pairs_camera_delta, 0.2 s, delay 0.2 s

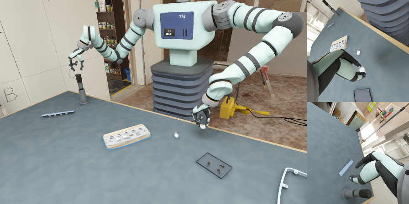R -419 -184 1030, 4 89 44, -95 18 -26, 15, tips 13 20 104, 13 59 105, 5 36 62. L 210 96 801, 24 91 33, 86 -5 -51, 9, tips 13 -23 104, 13 -53 105, 6 -37 54. Base. Camera 549, -4 -90 -44

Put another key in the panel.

R: position x=+0 y=+0 z=+0 grip=-1 thumb thumb_x=-1 thumb_y=+0 thumb_z=+0 index index_x=+0 index_y=-1 index_z=+0 middle middle_x=+0 middle_y=+0 middle_z=+0 | L: position x=-93 y=-1 z=+11 rotation rx=-5.8 ry=-14.2 rz=-1.7 grip=-9 thumb thumb_x=+1 thumb_y=-7 thumb_z=-2 index index_x=+1 index_y=+6 index_z=-1 middle middle_x=+0 middle_y=+0 middle_z=+0
